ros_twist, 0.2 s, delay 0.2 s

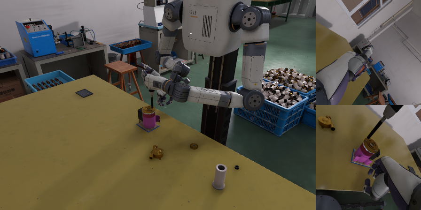R 272 -107 81, 0 0 -100, 94 -35 0, 5, tips 18 33 106, 18 61 108, 6 44 74, -10 40 66, -21 39 59. L 360 -125 312, -50 -86 9, -86 50 -9, 0, tips 66 -95 80, 22 -47 81, 5 -44 79, -12 -37 74, -29 -42 74. Base. Camera 1029 655 712, -59 -63 -50, -73 69 -2

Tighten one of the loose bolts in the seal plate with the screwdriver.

right_twist: {linear: {x: 0.000, y: 0.000, z: 0.000}, angular: {x: 0.00, y: 0.00, z: 0.00}}
right_gripper: {position: 0.005}
right_thumb: {thumb_x: 0.000, thumb_y: 0.000, thumb_z: 0.000}
right_index: {index_x: 0.000, index_y: 0.000, index_z: 0.000}
right_middle: {middle_x: 0.000, middle_y: 0.000, middle_z: 0.000}
right_ring: {ring_x: 0.000, ring_y: 0.000, ring_z: 0.000}
right_little: {little_x: 0.000, little_y: 0.000, little_z: 0.000}
left_twist: {linear: {x: 0.000, y: 0.000, z: 0.000}, angular: {x: 0.00, y: 0.00, z: 0.00}}
left_gripper: {position: 0.000}
left_thumb: {thumb_x: 0.000, thumb_y: 0.000, thumb_z: 0.000}
left_index: {index_x: 0.000, index_y: 0.000, index_z: 0.000}
left_middle: {middle_x: 0.000, middle_y: 0.000, middle_z: 0.000}
left_ring: {ring_x: 0.000, ring_y: 0.000, ring_z: 0.000}
left_little: {little_x: 0.000, little_y: 0.000, little_z: 0.000}
cmd_vel: {linear: {x: 0.000, y: 0.000}, angular: {z: 0.00}}
